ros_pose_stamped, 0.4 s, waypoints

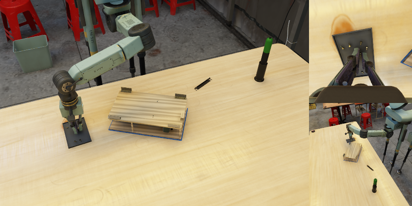R 692 -323 780, 0 0 -100, 13 99 0, 6. Base. Camera 1618 -281 1713, -70 23 -68, 34 94 -3
pose: {position: {x: 0.6916, y: -0.3231, z: 0.7799}, orientation: {x: 0.067, y: 0.998, z: 0.001, w: 0.001}}
gripper: {position: 0.0064}
base: {forward: 0.0000, left: 0.0000, turn_left: 0.000}

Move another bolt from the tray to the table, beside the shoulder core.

pose: {position: {x: 0.6893, y: -0.3103, z: 0.8094}, orientation: {x: 0.076, y: 0.997, z: 0.001, w: 0.001}}
gripper: {position: 0.0004}
